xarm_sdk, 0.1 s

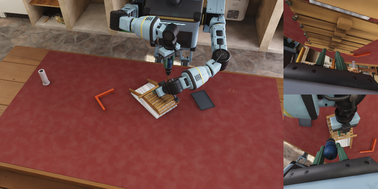R 464 30 287, 0 0 -100, 76 -65 0, 36. L 513 -26 113, -45 -55 -71, 77 -64 0, 30. Base. Camera 1561 154 1241, -65 -17 -74, -22 97 -3
right.set_servo_cartesian([464.1, 29.6, 287.1, 180.0, 0.1, 49.5])
right.set_gripper_position(281)
left.set_servo_cartesian([512.6, -26.3, 113.2, 179.9, 45.2, 50.2])
left.set_gripper_position(229)
base.move(0.0, 0.0, 0.0)

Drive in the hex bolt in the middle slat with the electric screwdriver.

right.set_servo_cartesian([479.3, 47.5, 288.1, 179.9, 0.1, 49.5])
right.set_gripper_position(204)
left.set_servo_cartesian([526.1, -9.5, 121.2, 180.0, 45.2, 50.3])
